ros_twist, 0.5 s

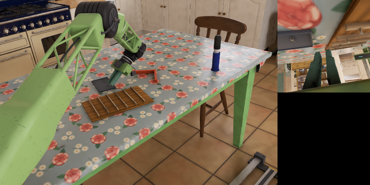R 955 -77 42, -56 56 -61, -69 -72 -3, 12. Base. Camera -150 -360 633, 86 10 -50, 8 -99 -7

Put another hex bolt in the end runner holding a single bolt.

twist: {linear: {x: 0.100, y: -0.022, z: -0.003}, angular: {x: 0.02, y: 0.08, z: -0.71}}
gripper: {position: 0.012}
cmd_vel: {linear: {x: 0.000, y: 0.000}, angular: {z: 0.000}}
